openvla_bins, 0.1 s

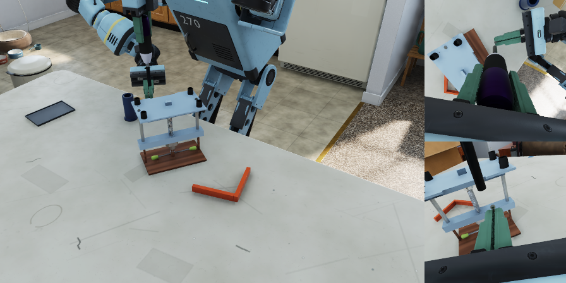R -197 -145 1242, 13 73 -67, -99 9 -10, 2. L -191 -297 1116, -1 81 59, 34 -56 76, 37. Base. Camera 762, -1 -81 -58

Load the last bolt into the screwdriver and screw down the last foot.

129 127 127 127 125 126 0 128 128 128 128 128 128 2 128 128 128
